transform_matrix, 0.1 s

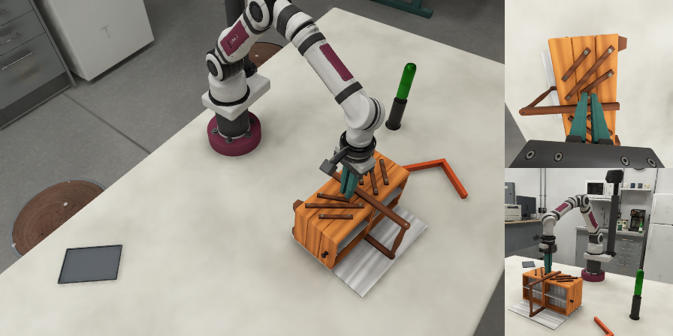R 443 -89 174, 0 0 -100, -96 29 0, 6. Camera 645 -603 921, -44 45 -78, 77 64 -6
matrix: -0.287 -0.958 -0.002 0.443 -0.958 0.287 0.003 -0.089 -0.002 0.003 -1.000 0.174; gripper: 0.006

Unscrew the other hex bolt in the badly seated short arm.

matrix: 0.067 -0.998 0.005 0.442 -0.998 -0.067 0.004 -0.088 -0.003 -0.006 -1.000 0.174; gripper: 0.004
